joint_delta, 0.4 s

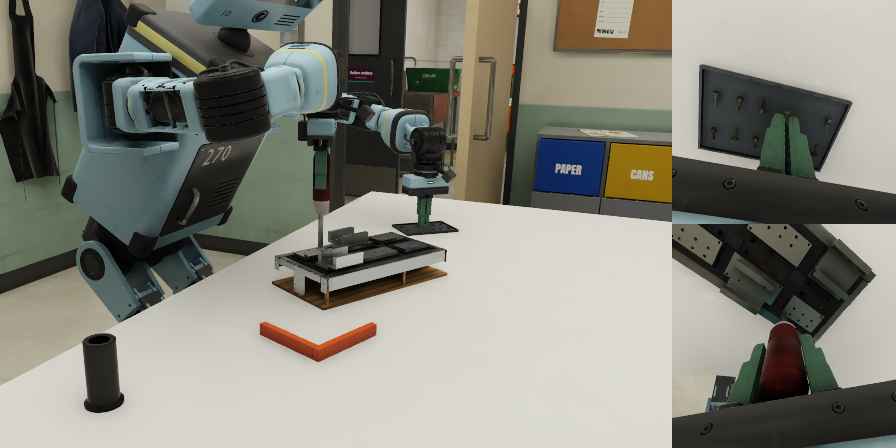R joints 122 31 -80 125 -81 98 75, 373 -92 200, -1 0 -100, 34 -94 0, 34. L joints 97 66 -80 109 -103 83 -4, 462 362 27, 0 1 -100, -73 -68 0, 2. Torso joints 370. Base. Camera 851 -1163 422, -37 89 -25, 92 39 2

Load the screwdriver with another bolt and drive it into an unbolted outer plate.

R496501497500494496498467 L516504513509516525501498 B500500500
